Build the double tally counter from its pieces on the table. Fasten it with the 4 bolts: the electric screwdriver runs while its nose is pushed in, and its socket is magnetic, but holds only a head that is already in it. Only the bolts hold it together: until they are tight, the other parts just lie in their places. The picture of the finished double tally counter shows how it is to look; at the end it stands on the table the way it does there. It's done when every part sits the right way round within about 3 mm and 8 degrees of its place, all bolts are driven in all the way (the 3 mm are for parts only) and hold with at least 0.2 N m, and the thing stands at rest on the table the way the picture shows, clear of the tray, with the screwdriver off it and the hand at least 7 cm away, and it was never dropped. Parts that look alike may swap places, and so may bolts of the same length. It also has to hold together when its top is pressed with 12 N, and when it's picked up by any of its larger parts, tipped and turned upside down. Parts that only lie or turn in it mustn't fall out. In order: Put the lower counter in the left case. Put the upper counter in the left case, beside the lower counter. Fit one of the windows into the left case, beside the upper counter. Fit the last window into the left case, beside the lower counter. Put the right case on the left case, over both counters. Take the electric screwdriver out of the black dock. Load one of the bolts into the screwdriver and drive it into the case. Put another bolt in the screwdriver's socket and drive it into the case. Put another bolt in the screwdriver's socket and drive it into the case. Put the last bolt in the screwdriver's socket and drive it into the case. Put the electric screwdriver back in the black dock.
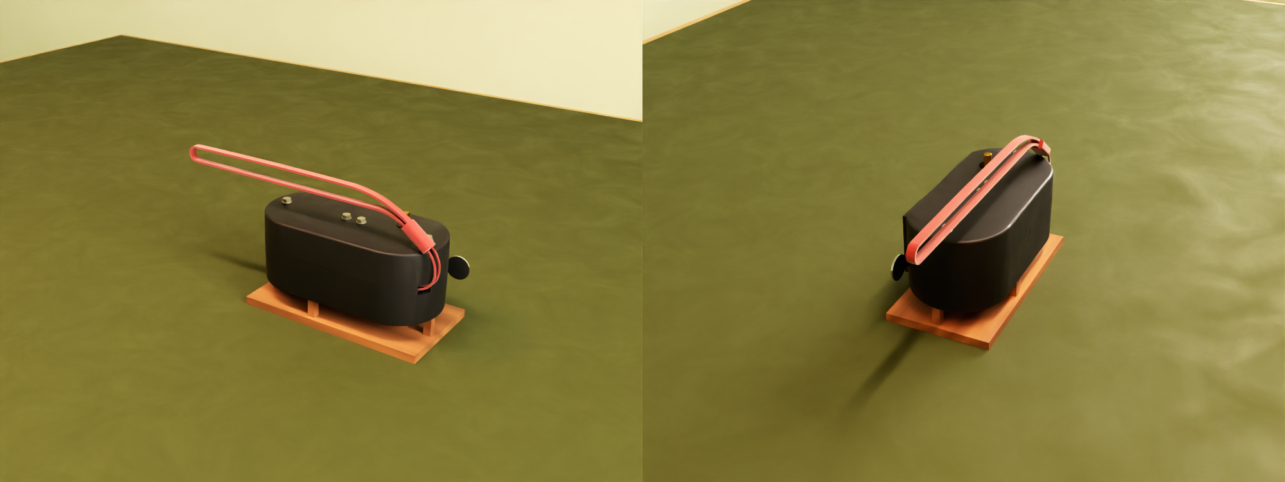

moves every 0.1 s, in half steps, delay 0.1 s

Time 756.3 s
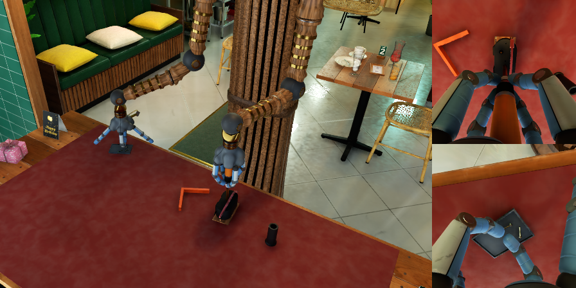C536 R386812673500600500511500401006t500487663i645500659m500512663r354500657e478699700 L522769560500600499591500542025t500524678i522500677m500480678r478497677e591699639

hold
hold
hold
hold
hold
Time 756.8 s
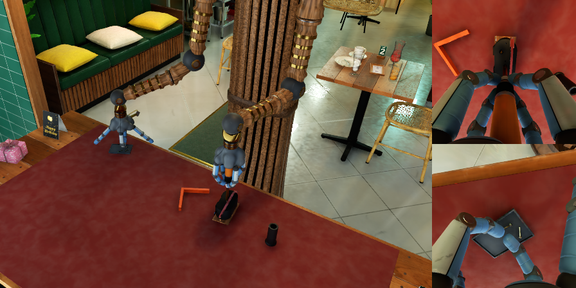C536 R386812673500600500511500401006t500487663i645500659m500512663r354500657e478699700 L522770560499600499591501542025t500524678i522501678m500480678r478498677e591700639

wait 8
Lm501536475
hold
hold
hold
Li467499477
hold
hold
hold
hold
hold
hold
hold
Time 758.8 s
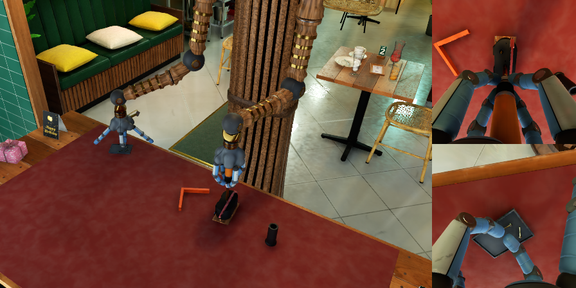C536 R386812673500600500511500401006t500487663i645500659m500512663r354500657e478699701 L522770560499600499591501542025t500525678i522501678m500481678r478498677e591700639

hold
hold
hold
hold
hold
Lr534504477
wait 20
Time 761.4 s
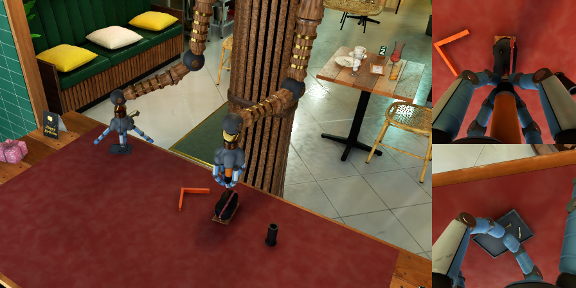C536 R386812673500600500511500401006t500487663i645500659m500512663r354500657e478699700 L522770559499600499591501542025t500525678i522501678m500481678r478498677e591700639

hold
hold
hold
hold
Lm500536474
hold
hold
hold
hold
hold
Li467499478
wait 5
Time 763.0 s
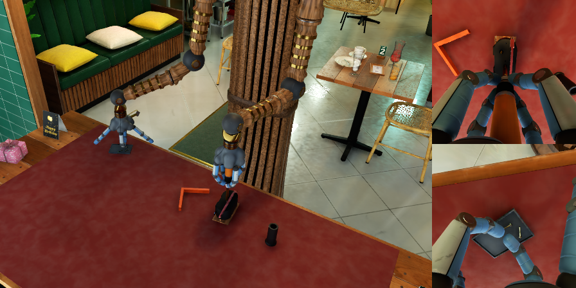C536 R386812673500600500511500401006t500487663i645500659m500512663r354500657e478699700 L522770560499600499591501542025t500525678i522501678m500481678r478498677e591700639

Lt499474484
L503502501
L503508501
L503512501
L503516501
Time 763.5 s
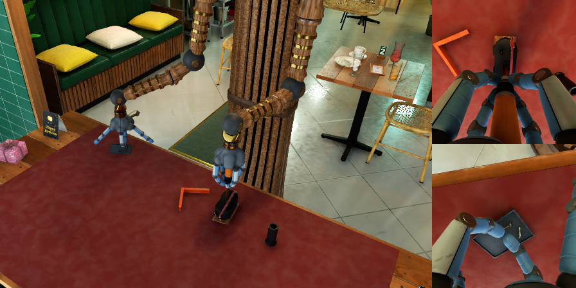C536 R386812673500600500511500401006t500487663i645500659m500512663r354500657e478699701 L522770559499600499591501542025t500525678i522501678m500481678r478498677e591699639

L501516502
L502518503m501535474
L504520502t500474485i466499477m500535476r534502477
L505522504
L505524504
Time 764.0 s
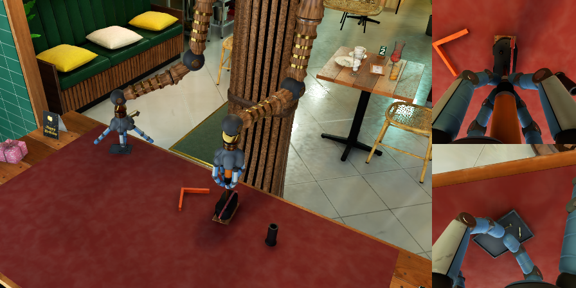C536 R386812673500600500511500401006t500487663i645500659m500512663r354500657e478699700 L522771559499600499591501542024t500525678i522501677m500481678r478498677e591699638

hold
hold
hold
hold
hold
